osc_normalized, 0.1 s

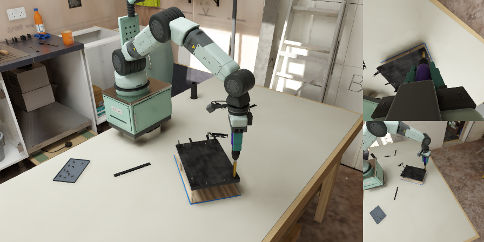R 599 -87 225, 0 0 -100, 65 -76 0, 35. Camera 1074 -875 838, -59 64 -50, 75 66 -3

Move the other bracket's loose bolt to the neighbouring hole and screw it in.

[0.001, 0.000, -0.006, 0.000, 0.000, 0.000, 0.48]
